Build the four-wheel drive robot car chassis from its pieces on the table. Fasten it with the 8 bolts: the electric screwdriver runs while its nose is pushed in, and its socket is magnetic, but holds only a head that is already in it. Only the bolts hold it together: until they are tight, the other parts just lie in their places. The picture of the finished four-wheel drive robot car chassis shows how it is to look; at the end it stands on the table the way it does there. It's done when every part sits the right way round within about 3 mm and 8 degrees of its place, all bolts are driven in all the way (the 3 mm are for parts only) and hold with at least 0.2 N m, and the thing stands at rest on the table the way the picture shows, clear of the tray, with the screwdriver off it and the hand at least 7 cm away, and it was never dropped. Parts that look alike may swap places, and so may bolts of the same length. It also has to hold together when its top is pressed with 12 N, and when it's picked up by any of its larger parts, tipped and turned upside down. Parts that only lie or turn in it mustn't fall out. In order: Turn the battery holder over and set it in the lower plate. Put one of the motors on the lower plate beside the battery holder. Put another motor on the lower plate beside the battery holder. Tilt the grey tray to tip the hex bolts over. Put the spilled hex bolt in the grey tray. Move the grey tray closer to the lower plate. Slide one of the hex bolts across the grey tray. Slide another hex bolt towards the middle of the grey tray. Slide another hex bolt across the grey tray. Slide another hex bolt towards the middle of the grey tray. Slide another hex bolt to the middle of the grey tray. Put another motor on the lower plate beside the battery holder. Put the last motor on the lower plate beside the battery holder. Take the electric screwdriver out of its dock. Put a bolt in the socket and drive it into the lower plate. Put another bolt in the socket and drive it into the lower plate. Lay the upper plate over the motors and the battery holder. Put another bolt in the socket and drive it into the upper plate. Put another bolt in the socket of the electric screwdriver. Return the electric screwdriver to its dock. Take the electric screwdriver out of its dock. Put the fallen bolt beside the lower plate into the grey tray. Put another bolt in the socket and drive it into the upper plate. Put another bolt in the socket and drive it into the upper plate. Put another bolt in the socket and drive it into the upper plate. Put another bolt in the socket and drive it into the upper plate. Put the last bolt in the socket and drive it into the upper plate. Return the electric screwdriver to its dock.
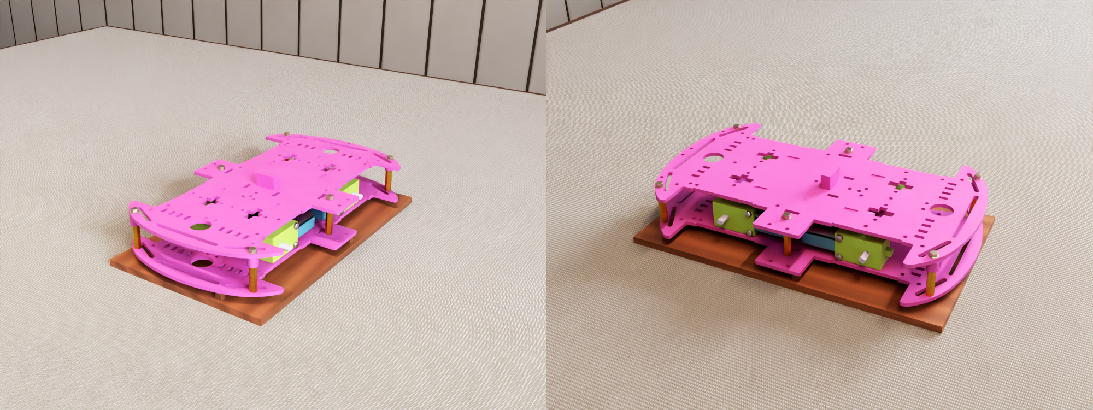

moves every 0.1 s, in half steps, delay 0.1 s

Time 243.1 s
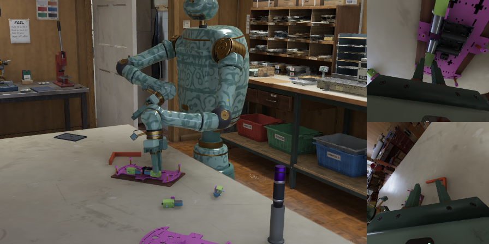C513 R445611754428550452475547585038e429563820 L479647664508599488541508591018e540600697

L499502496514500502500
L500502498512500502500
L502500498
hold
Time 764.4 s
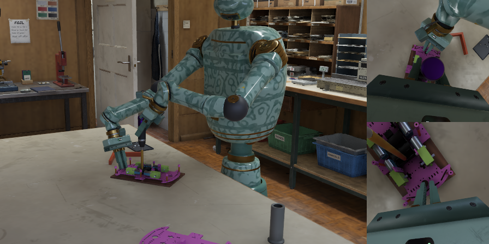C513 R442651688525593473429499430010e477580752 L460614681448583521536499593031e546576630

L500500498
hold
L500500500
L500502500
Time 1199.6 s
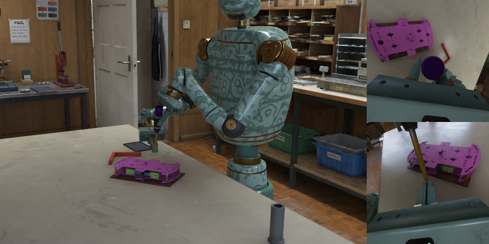C513 R473640716520551416403499476002e511602813 L475606699449586501439464570032e550600662

L502502500
L504500501
L505500503500500498500
hold
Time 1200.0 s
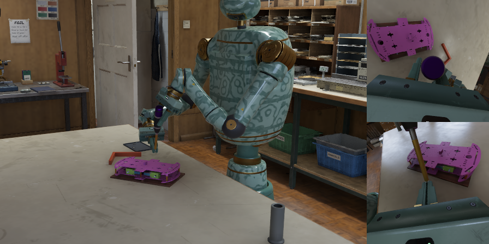C513 R473640716520551416403499476002e511602813 L475606699449586500439464570032e550600662

L499502504
hold
L498500502
L498502502
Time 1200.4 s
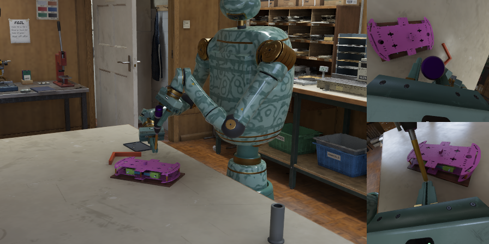C513 R473640716520551416403499476002e511602813 L475606699450587500439465570032e550600663

L500504502
L503506504
L501506504
L501508504
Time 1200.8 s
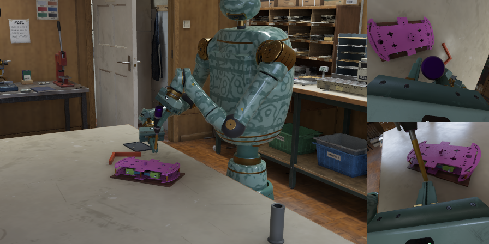C513 R473641716520551416403499476002e511602813 L475606700450586500439464570032e550600663

L501508506
L501508504
L501506504
L501506504
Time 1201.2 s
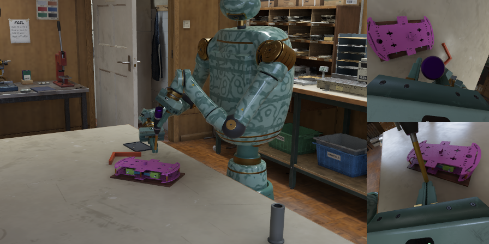C513 R473641716520551416403499476002e511602813 L475607700450586500439464570032e550600662

L501506504
hold
hold
hold
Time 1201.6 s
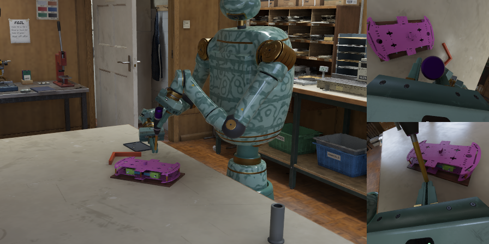C513 R473641716520552417403499476003e511602814 L475608700450586500438465570032e550600663

hold
R501492496
hold
hold
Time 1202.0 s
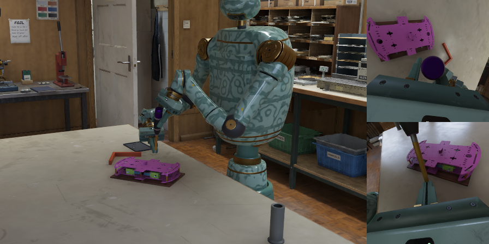C513 R473641716520552417403499477002e511602814 L475608700450587499438465570032e550600663

hold
R501494496
R501494496498500500512
L503498504
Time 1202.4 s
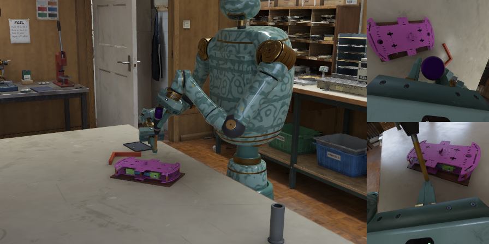C513 R473641716520552417403499476002e511602814 L475608700450586499438465570032e550600663

L502496502
R501494496496500499500 L500496502
L498496502
L501496504
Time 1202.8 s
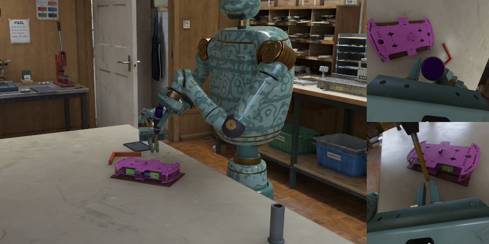C513 R472640716519551416403499477012e511602814 L475607700450587499438465571032e550600663

hold
hold
hold
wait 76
R501494506 L502492502
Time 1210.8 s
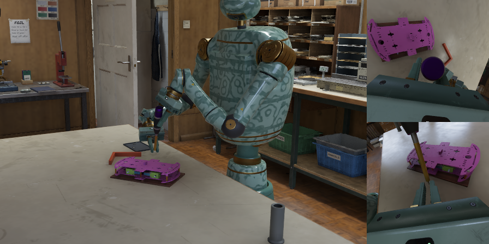C513 R472640716520551416403499477012e511602814 L475607700450587499438465571032e550600663

R496482525 L505478493502504502500
R493476531500496502500 L514466484496512503500
R493476507502486502500 L525468478488530504500e505496465
R493482469504474501503 L535478474481546505500
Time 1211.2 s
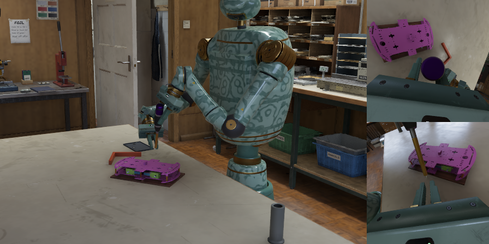C513 R471636720521551417403498474012e507600817 L477602698449586502445466576032e550600659

R498494432504466501500 L536484470479552505500
R501498411504464501495 L538486470479554505500
R504498406505464503500e438502386 L540484472479556505500
R504500410505464503500 L540484474479554505500
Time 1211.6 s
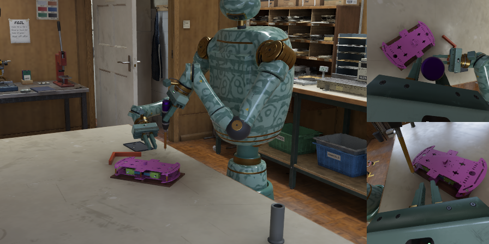C513 R470635704541553426413499450010e493600796 L486599691448585509481478596032e555598646

R502504419505466503500 L540486474477554506500
R499510438505474503500 L538492474479554505500
R500520462502484502500 L539504476479552505500e539500466
R502524486500494502500 L531516481483540505500
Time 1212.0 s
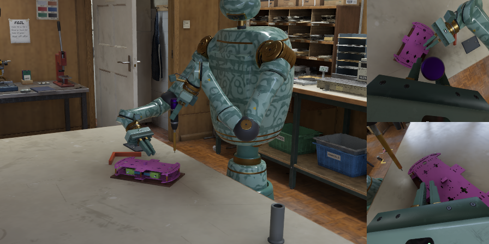C513 R471638687557556440428499431010e485596775 L495598683449585517527497596032e562597636

R502514498500498502500 L517524491490520502500
L506524497498506500500
L502514500
hold
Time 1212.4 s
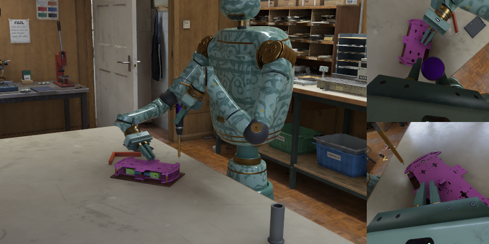C513 R471640687557556440428499430010e485596774 L498603682450585519536501593032e568599636

hold
hold
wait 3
L500498502
Le495484481
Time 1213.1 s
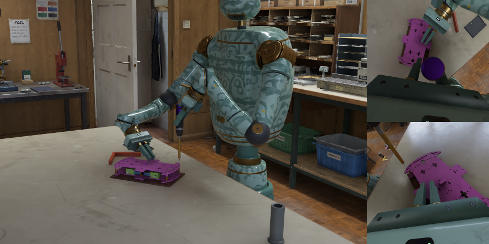C513 R471640687557556440428499430010e485596774 L498603682450585518536501593032e568599636

Le488458447
Le485440431
Le483432432
L502496500e482428438
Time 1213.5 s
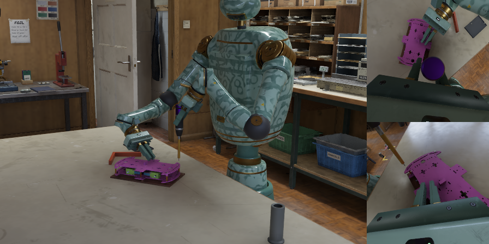C513 R471640687557556440428499430010e485596774 L497603682450585518536501593032e565588623

Le480426446
Le481426452
Le480424461
Le481430469
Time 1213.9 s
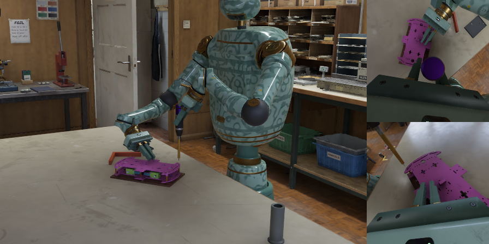C513 R471640687557556440428499430010e485596774 L497603682450585518536501593032e561572613

hold
hold
hold
hold
hold
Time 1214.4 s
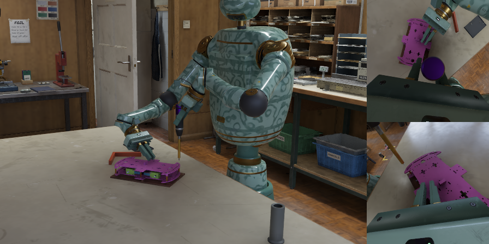C513 R471640687557556440428499430010e485596774 L497602682450585518536501593032e560568611

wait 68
R502502500 L502504500
R502504500 L502510500
R502506500 L502512502
R502506500 L502512502
R502506502 L502508500
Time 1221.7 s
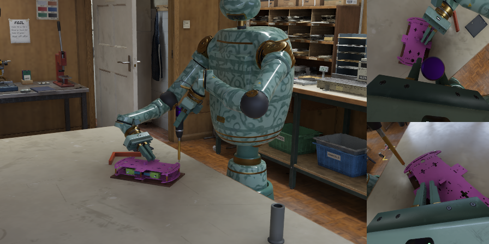C513 R471641687557556440428499430010e486597773 L498605682450585518536501593032e561570611

R502506502 L502504500
hold
L500500502
L500500500
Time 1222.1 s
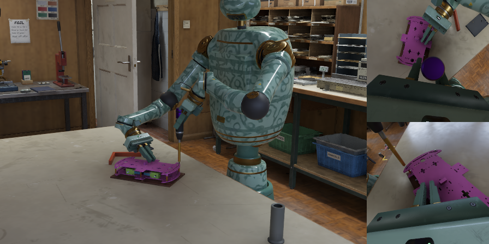C513 R471641687557556440428498430010e486597773 L498606682450585518536501593032e561570611

hold
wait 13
L502502500
L502504500
L500504498
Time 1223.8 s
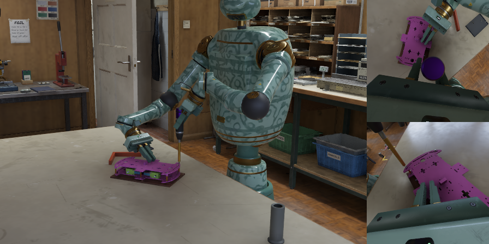C513 R471641687557556440428498430010e486597773 L498606682450584519536501593032e562571611

hold
L499504496
L499502496
L499502496
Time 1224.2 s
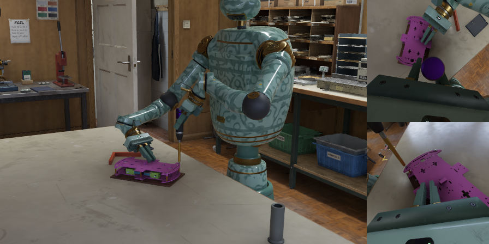C513 R471641687557556440428498430010e486597773 L498606682450584519536500593032e562570611

L497504496
L497504496
hold
L500496500
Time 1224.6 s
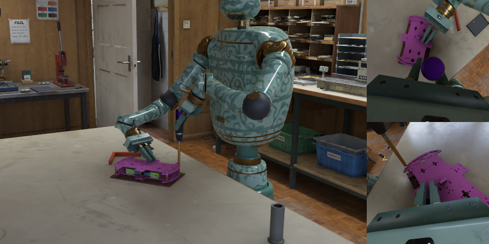C513 R471641687557556440428498430010e486597773 L497607681450585519536500593032e562571611

L500500502
L500502502
L502504502
L503504504
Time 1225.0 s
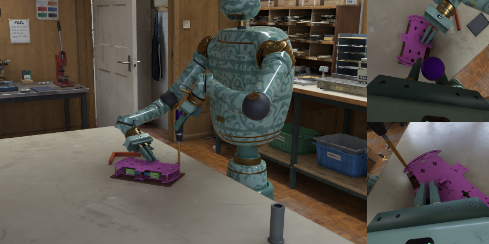C513 R471641687557556440428498430010e486597773 L497608682450585518536501593032e562571611

L503506504
hold
hold
L502504500
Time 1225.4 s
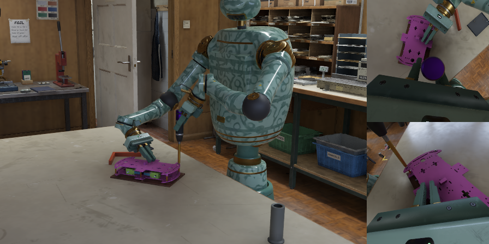C513 R471641687557556440428498430010e486597773 L498608682450585518536501593032e562571612

hold
L502504498
hold
L500504498
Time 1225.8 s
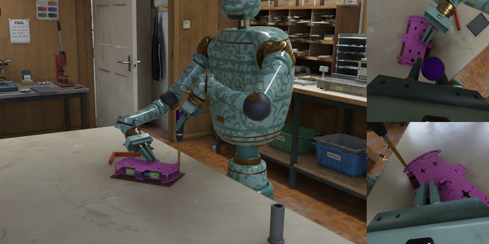C513 R471641687557556440428498430010e486597773 L498608682450584519536501593032e563571611

L500504498
hold
hold
L500504500
L500504502
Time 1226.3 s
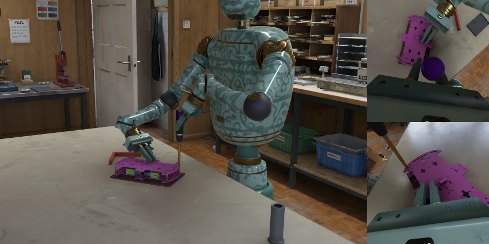C513 R471641687557556440428498430010e486597773 L498608682450584519536500593032e563571611

hold
hold
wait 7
L500506500
L500508500
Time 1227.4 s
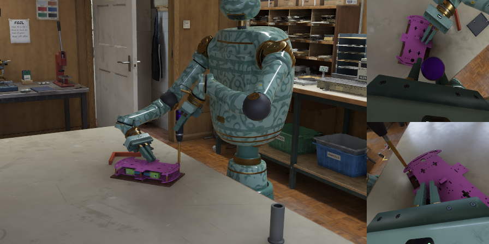C513 R471641687557556440428498430010e486597773 L498608682450585519536501593032e562571611

L500510500
hold
L500510500
hold
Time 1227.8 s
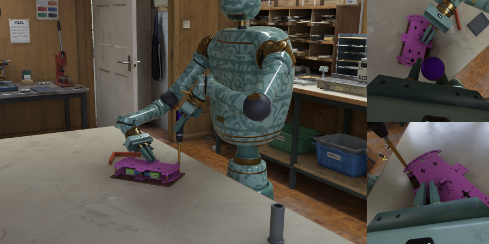C513 R471641687557556440428498430010e486597773 L498609682450585519536501593032e562572611

L500510500
hold
L500512500
hold
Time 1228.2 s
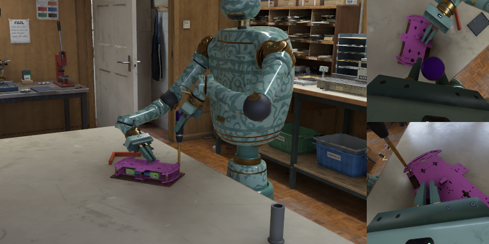C513 R471641687557556440428498430010e486597773 L498609682450584519536501593032e563572611

hold
L500512500
hold
hold
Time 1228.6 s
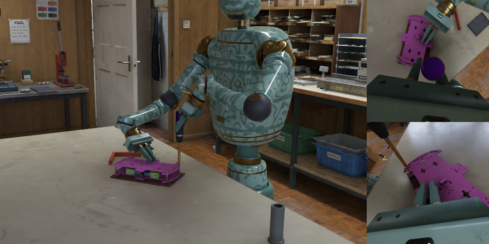C513 R471642687557556440428498430010e486597773 L498609682450584519536501593032e563572611

L500512500
hold
hold
L500512500
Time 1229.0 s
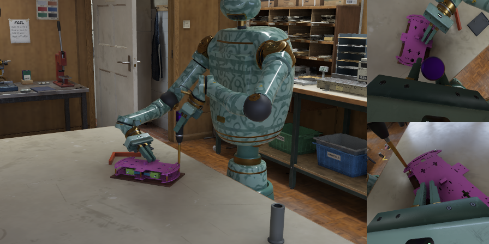C513 R471642687557556440428498430010e486597773 L498609682450584519536501593032e563572612

hold
hold
L500512500
hold
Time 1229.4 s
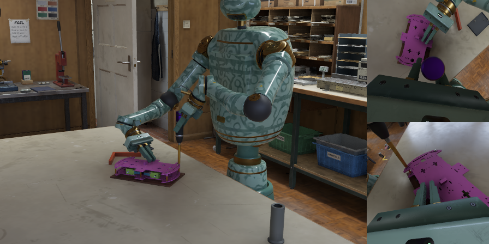C513 R471641687557556440428498430010e486597773 L498609682450584519536501593032e563572612

hold
L500512500
hold
hold
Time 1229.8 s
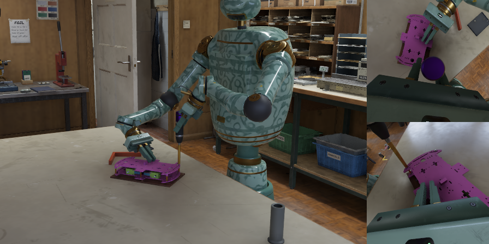C513 R471641687557556440428498430010e486597773 L498610682450584519536501593032e563572612

hold
hold
Le505514507
hold
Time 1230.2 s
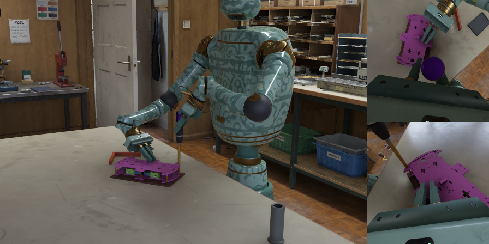C513 R471641687557556440428498430010e486597773 L498610682450584519536501593032e563573612

hold
hold
hold
hold
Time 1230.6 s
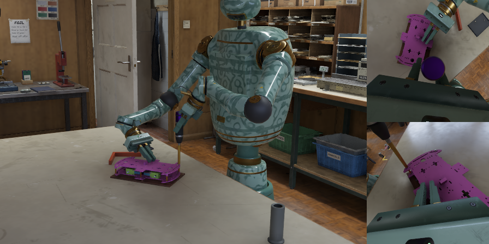C513 R471642687557556440428498430010e486597773 L497610682450584518535501594032e563574612

L502512500
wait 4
L500514500
hold
hold
L502512500
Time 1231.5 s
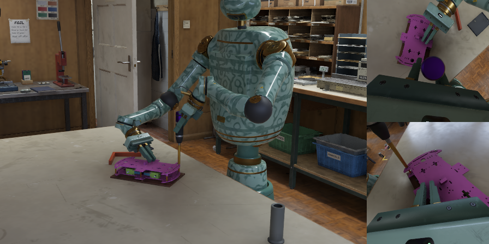C513 R471642687557556440428498430010e486597773 L498610682449584519536501593032e564574612

hold
hold
hold
L500512500
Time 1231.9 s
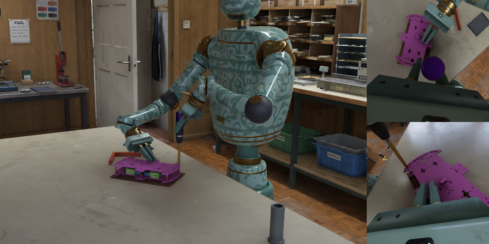C513 R471642687557556440428498430010e486597773 L498610682449584519536501593032e564574612

hold
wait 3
L502510500
L500506500
L500504500
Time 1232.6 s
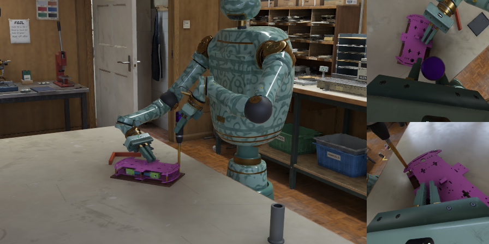C513 R471642687557556440428498430010e486597773 L497610682450584519536501593032e564574612

L502500500
L502498500
L502496500
L502492500
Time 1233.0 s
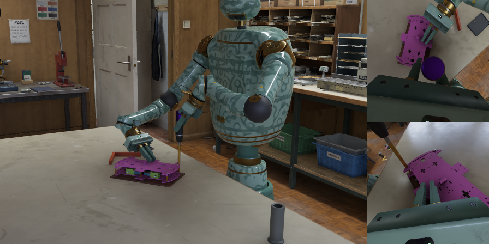C513 R471642687557556440428498430010e486597773 L497609682450584519536501593032e563573612

L502484500
L504478499
L502476502
L500478502
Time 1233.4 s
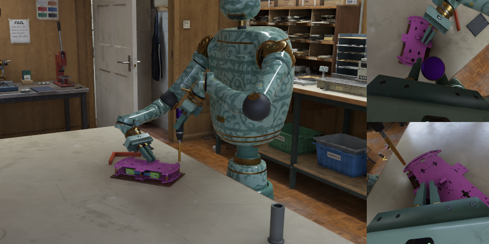C513 R471641687557556440428498430010e486597773 L498605682450585518536501593032e562571611

L500478502
L500484500
hold
hold
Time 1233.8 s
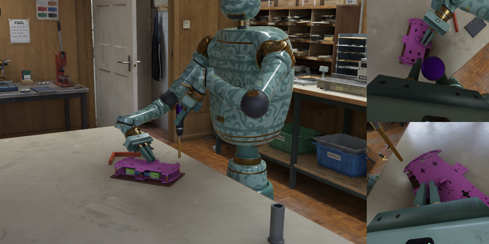C513 R471642687557556440428498430010e486597773 L498602682450585518536501593032e560569611

hold
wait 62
R501490504500498500500 L493498505504490499500
R501472508498496502500 L480496513510472497500
R496468527493482509500 L469494521516460496500
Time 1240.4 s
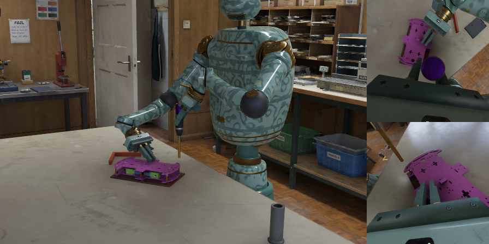C513 R471639688557556441429498429010e485596775 L495602683450585516526497596032e558570613

R493482558488462516500 L465494526519454495500
R489498574485450519500 L465496526519452495500
R488506581483446521500 L465496524519452495500
R487508585483444523500 L465496526521450495500
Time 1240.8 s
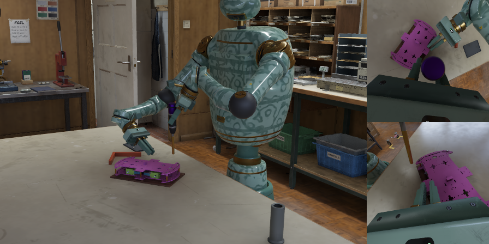C513 R469637700566559453453483413010e481593778 L488602688449585511494484598032e548572621

R487508587483444521500 L465494526521450495500
R487506585483446521500 L465494526519452495500e462508544
R485504585483446523500 L466496527519450493500
R484506583485444522500e495492521 L471498525517456495500
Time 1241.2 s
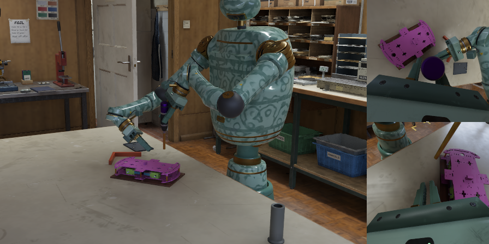C513 R466639719570566473496466406010e478590784 L480601694450586505457470585032e539573631

R484508581485444521500 L478496517514466498500
R484510581483444521500 L487496510510480498500
R484510583483444523500 L497496505504492499500
R482510584483444523500
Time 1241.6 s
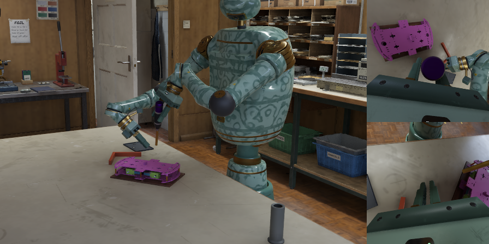C513 R462641737565576493540458419010e478589791 L475601698452587502439464571032e536573635

R484510579485446522500e508494549 L502498500
R482508580485446522500e506490556
R478508580483446521500
R478510578483446521500
